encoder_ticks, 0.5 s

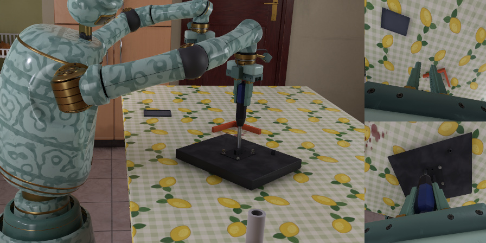R joints 123 8 -93 57 -118 121 -26, 635 -55 198, 0 0 -100, 57 -82 0, 31. L joints 139 55 -108 83 151 -126 -17, 569 380 232, 0 0 -100, 100 4 0, 20. Torso joints 163. Base. Camera 211 -1537 617, 15 94 -31, 99 -14 4
3449,2137,992,2702,706,3421,1757,31,3633,2672,825,2988,3765,618,1855,20,163,0,0,2048

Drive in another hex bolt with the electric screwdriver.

3456,2135,992,2695,710,3426,1750,21,3633,2672,825,2988,3765,617,1855,20,162,0,0,2048
